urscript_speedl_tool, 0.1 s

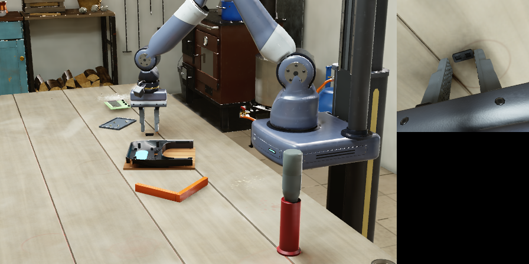R -157 578 1872, 0 100 0, -100 0 -2, 31. Base. Camera 604, 0 30 95, 100 1 0

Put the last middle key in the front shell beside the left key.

speedl(in_tool([-0.001, 0.004, 0.026, 0.00, 0.00, 0.00]), a=5)
rq_move(183)
set_base([0.000, 0.000, 0.00])
